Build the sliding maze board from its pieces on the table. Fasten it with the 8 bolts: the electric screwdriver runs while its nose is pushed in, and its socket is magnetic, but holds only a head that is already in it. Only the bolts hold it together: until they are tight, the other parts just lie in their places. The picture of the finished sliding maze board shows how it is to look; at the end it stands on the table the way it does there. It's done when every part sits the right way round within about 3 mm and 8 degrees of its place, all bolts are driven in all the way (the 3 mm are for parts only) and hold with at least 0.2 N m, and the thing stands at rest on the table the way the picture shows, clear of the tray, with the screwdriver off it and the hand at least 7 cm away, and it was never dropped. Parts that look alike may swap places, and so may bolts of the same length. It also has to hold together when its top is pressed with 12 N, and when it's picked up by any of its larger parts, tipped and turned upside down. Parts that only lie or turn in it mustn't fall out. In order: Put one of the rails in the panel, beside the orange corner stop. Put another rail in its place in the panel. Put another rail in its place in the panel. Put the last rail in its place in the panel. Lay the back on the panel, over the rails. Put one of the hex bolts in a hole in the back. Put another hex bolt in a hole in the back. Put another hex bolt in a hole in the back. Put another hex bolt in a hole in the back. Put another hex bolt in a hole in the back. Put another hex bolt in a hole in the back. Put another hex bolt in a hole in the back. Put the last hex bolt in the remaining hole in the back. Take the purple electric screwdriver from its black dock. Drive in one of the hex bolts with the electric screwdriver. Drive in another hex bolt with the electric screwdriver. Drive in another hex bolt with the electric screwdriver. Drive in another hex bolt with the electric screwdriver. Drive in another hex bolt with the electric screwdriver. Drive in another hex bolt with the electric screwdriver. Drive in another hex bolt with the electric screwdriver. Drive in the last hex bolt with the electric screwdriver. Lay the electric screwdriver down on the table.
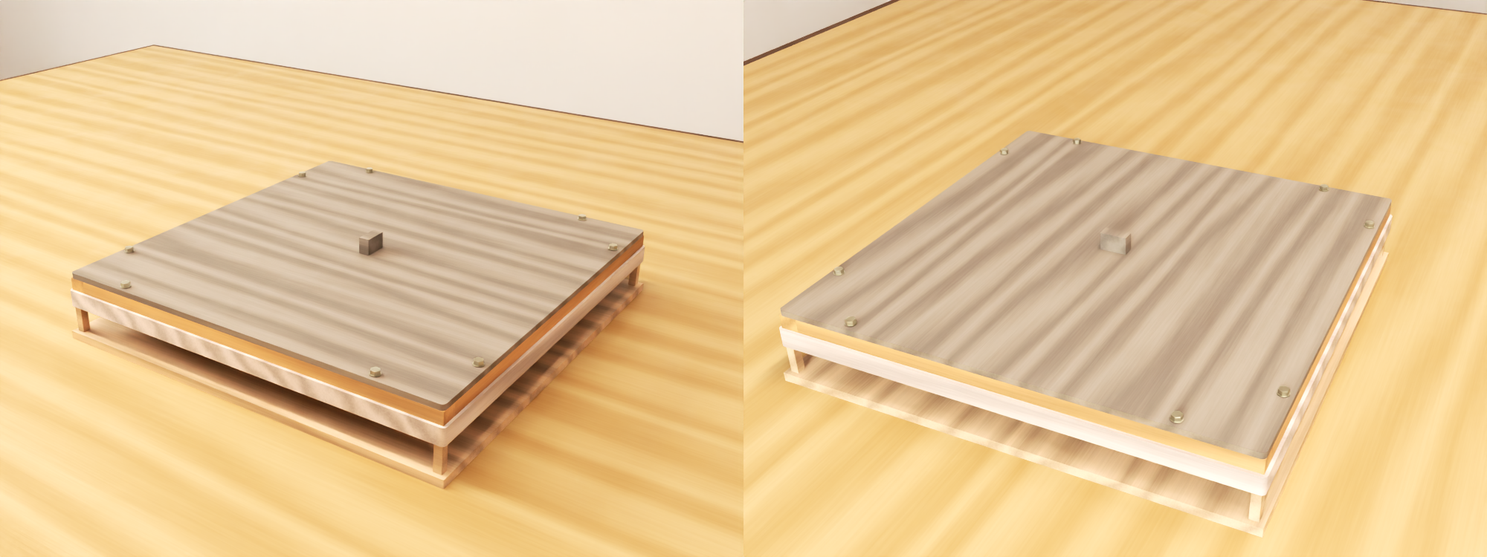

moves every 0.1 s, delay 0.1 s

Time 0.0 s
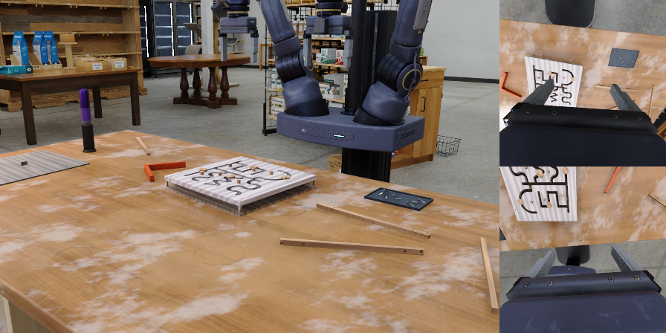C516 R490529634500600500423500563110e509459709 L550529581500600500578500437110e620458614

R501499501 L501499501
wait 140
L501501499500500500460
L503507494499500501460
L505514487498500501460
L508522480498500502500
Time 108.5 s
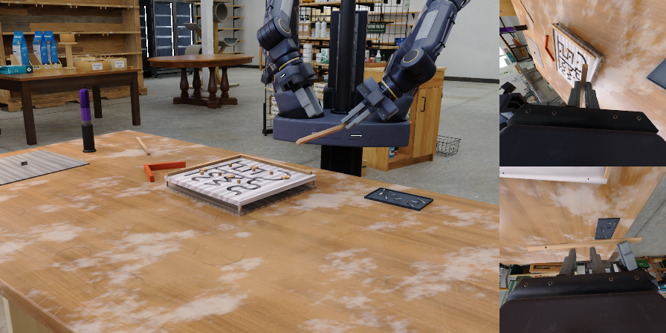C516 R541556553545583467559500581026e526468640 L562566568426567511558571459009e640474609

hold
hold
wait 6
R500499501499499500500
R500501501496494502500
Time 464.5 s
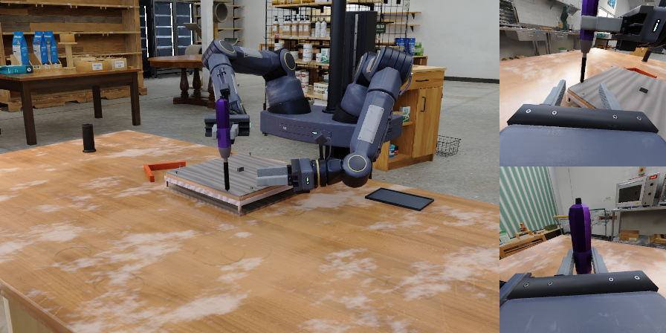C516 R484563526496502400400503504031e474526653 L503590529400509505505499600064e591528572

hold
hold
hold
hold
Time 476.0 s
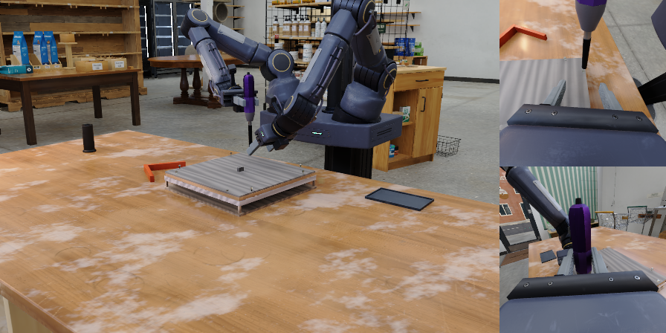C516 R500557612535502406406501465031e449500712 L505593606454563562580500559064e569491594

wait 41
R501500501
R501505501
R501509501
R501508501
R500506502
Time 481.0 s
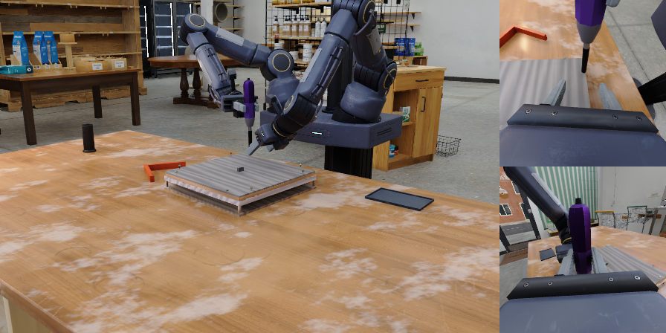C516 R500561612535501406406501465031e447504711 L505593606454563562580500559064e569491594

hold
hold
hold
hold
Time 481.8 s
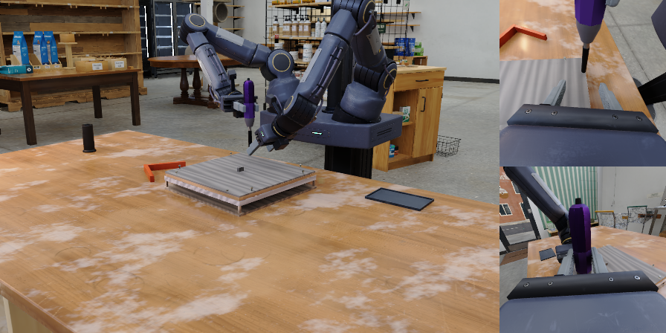C516 R500562612535502406406501465030e448504711 L505593606454563562580500559064e569491594

hold
hold
hold
hold
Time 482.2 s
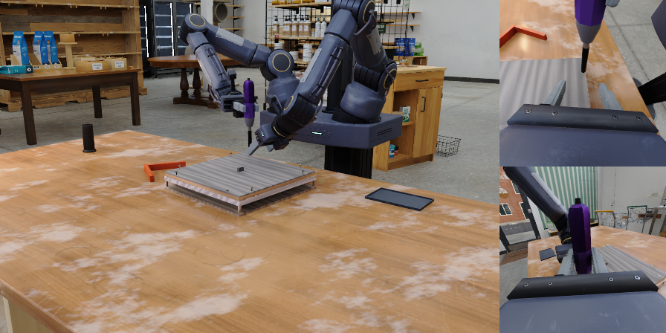C516 R500562612535502406406501465030e448504711 L505593606454563562580500559064e569491594

hold
hold
hold
hold
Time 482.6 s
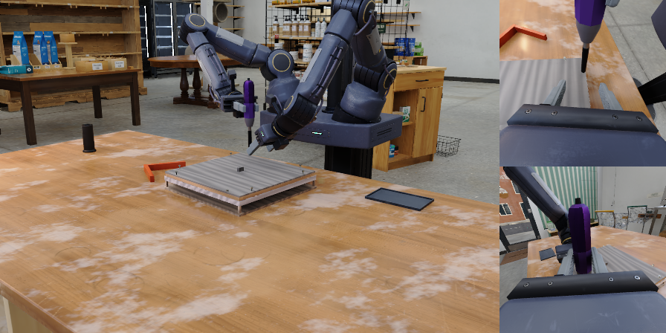C516 R500562612535502406406501465030e448504711 L505593606454563562580500559064e569491594

hold
hold
hold
R501502500
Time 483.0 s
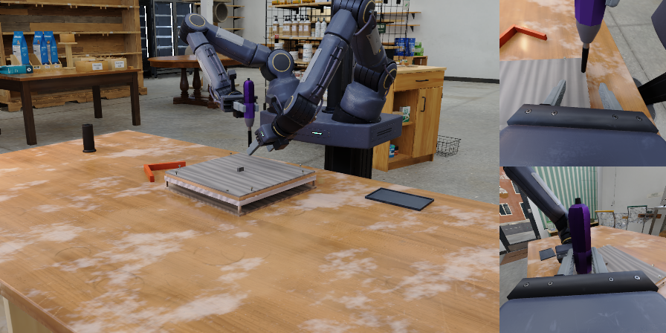C516 R500562612535502406406501465030e448504711 L505593606454563562580500559064e569491594

R501503500
R502503501
hold
hold
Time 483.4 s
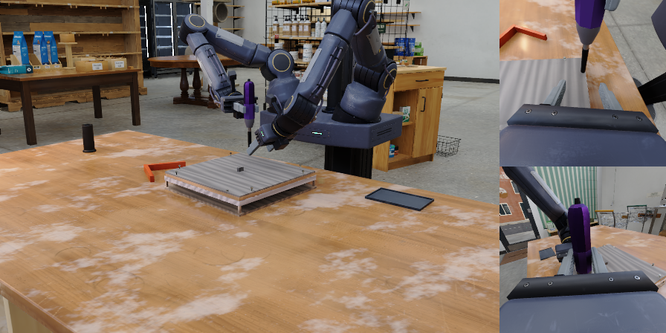C516 R500562612535501406406501465030e447505711 L505593606454563562580500559064e569491594

R501501500
hold
R501501501
R500501501
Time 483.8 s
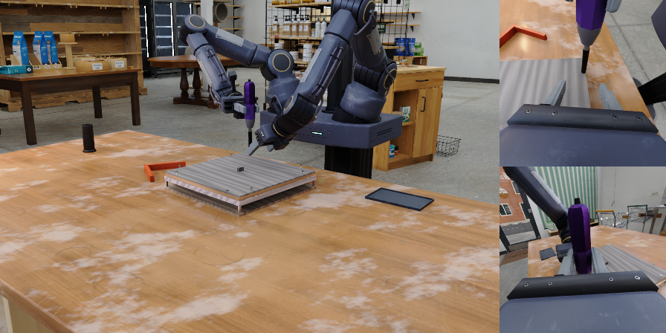C516 R500562612535502406406501465030e447505711 L505593606454563562580500559064e569491594

hold
R499502500
hold
R500502500
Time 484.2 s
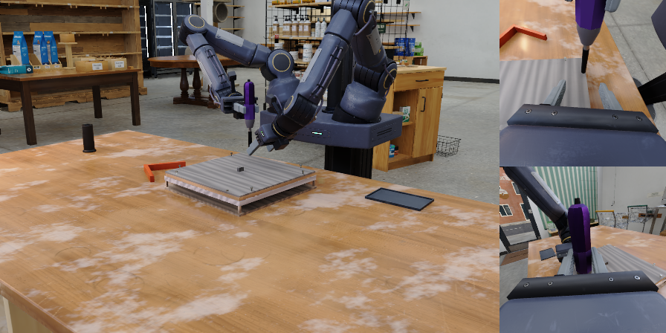C516 R500563612535501406406501465030e447506711 L505593606454563562580500559064e569491594

R501502499
R501502500
hold
hold
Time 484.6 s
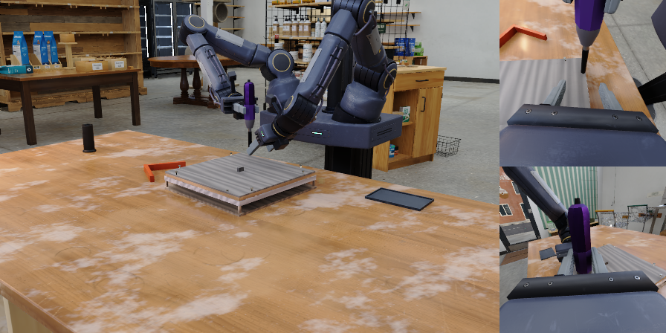C516 R500563612535502406406501465030e447506711 L505593606454563562580500559064e569491594

hold
R501502500
hold
hold
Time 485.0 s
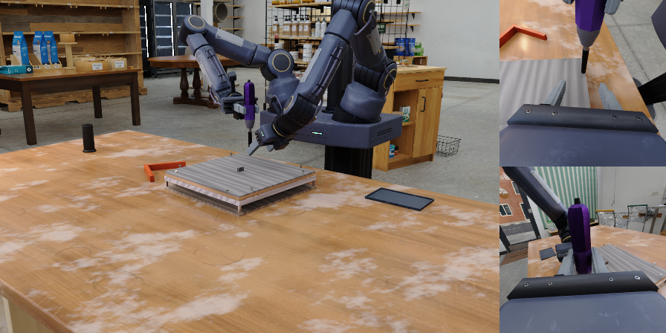C516 R500563612535502406406501465030e447506711 L505593606454563562580500559064e569491594

hold
R501502501
hold
hold
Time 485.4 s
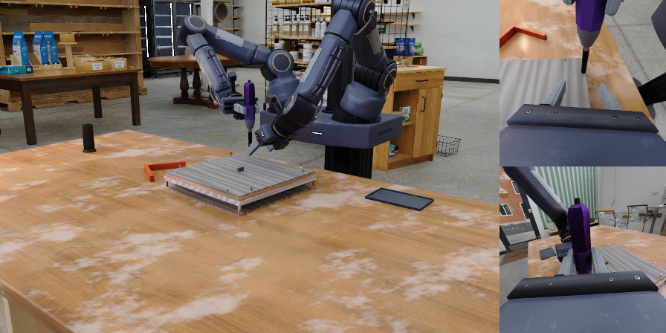C516 R500563612535502406406501465030e447506711 L505593606454563562580500559064e569491594

R500502500
hold
hold
hold
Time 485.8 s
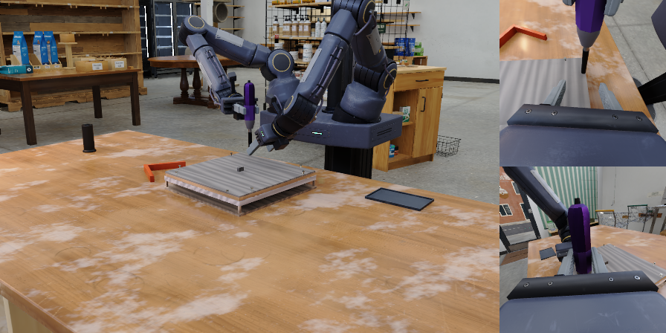C516 R500563612535502406406501465030e447506711 L505593606454563562580500559064e569491594

hold
hold
R500502501
hold
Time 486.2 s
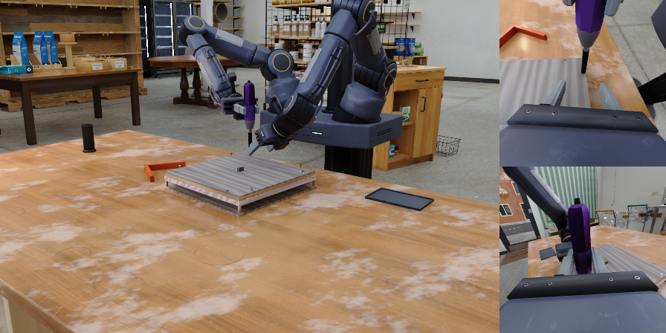C516 R500563612535501406406501465030e447506711 L505593606454563562580500559064e569491594

hold
R500502500
hold
hold
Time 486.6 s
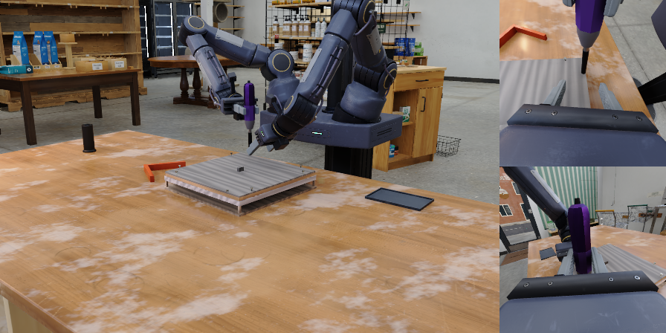C516 R500563612535501406406501465030e447506711 L505593606454563562580500559064e569491594

R501502500
hold
hold
R500502500
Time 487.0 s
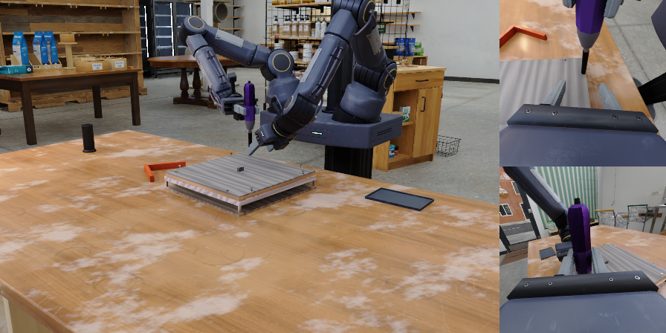C516 R500564612535502406406501465030e447506710 L505593606454563562580500559064e569491594

hold
hold
R501502500
hold
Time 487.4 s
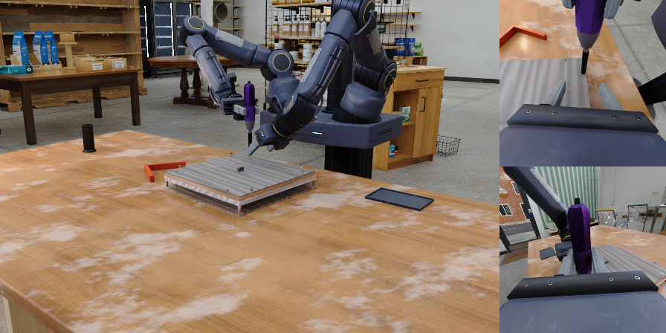C516 R500564612535502406406501465030e447507710 L505593606454563562580500559064e569491594

R500502501
hold
hold
R500502500
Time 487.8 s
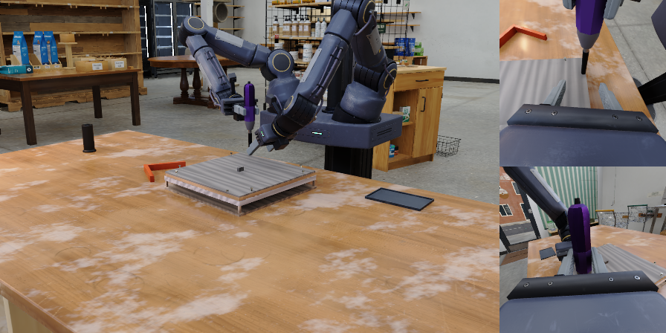C516 R500564612535501406406501465030e447507710 L505593606454563562580500559064e569491594

hold
R500502500
R500503500
hold
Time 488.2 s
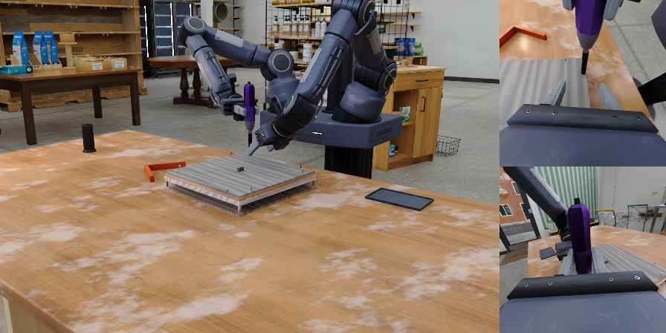C516 R500564612535502406406501465030e447507710 L505593606454563562580500559064e569491594

hold
hold
R500502501
R500500501
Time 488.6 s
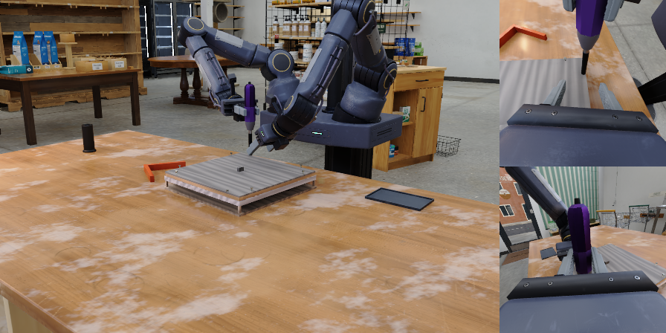C516 R500564612536501407407501464031e446507710 L505593606454563562580500559064e569491594

hold
hold
hold
hold
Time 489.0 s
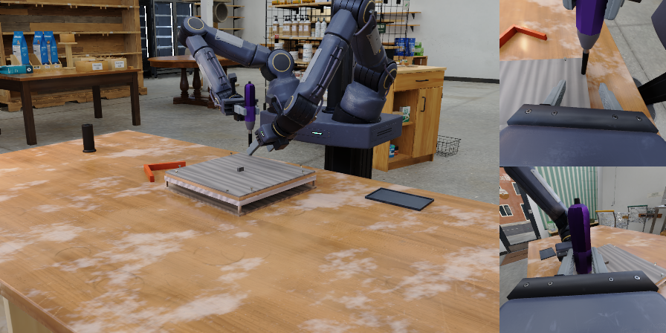C516 R500564612535501406406501465030e447507710 L505593606454563562580500559064e569491594

hold
R500501501
hold
hold
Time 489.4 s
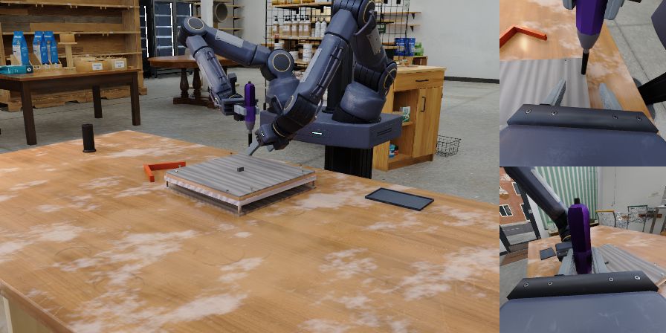C516 R500564612535501406406501465030e447507710 L505593606454563562580500559064e569491594

hold
hold
R500501501
hold
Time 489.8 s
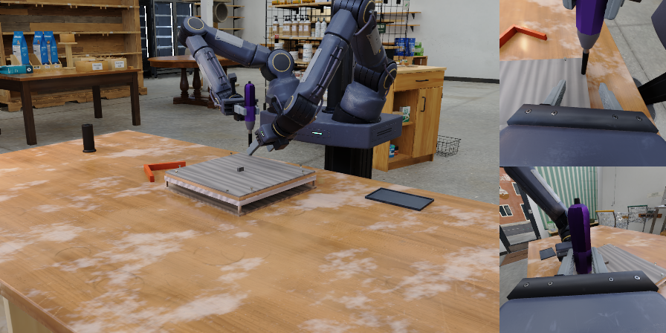C516 R500564612535501406406501465030e447507710 L505593606454563562580500559064e569491594

hold
hold
hold
hold
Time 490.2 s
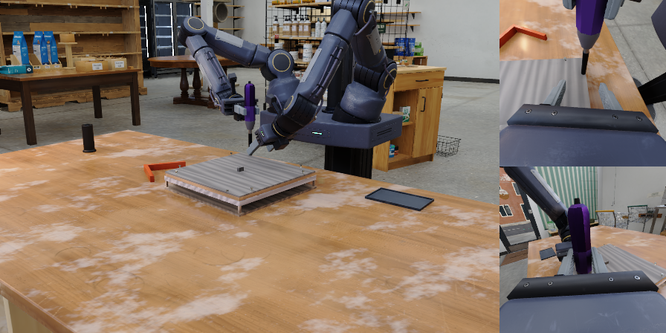C516 R500564612535501406406501465030e447507710 L505593606454563562580500559064e569491594

hold
hold
hold
hold
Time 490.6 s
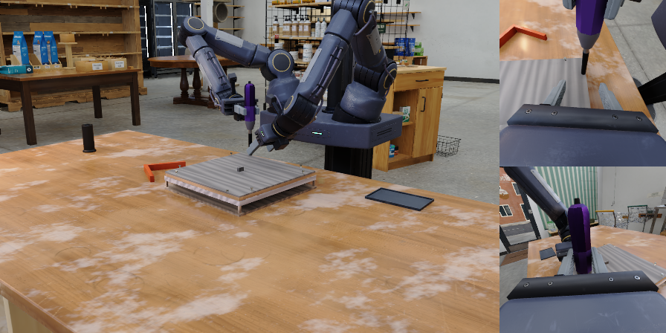C516 R500564612535501406406501465030e447507710 L505593606454563562580500559064e569491594

hold
hold
hold
hold
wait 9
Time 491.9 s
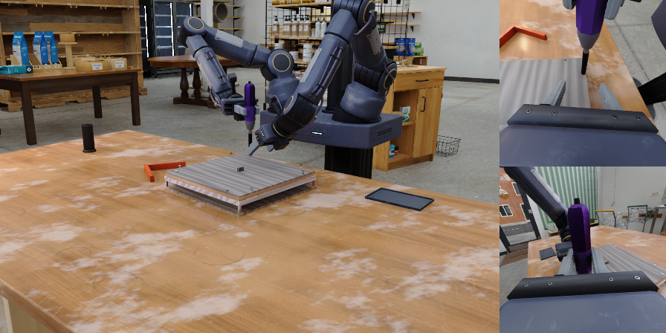C516 R500564612535501406406501465030e447507710 L505593606454563562580500559064e569491594

hold
hold
R500495501 L498496497500499500500
R499486501 L495491493500497500500
R493479495500502501500 L489489485500494501500
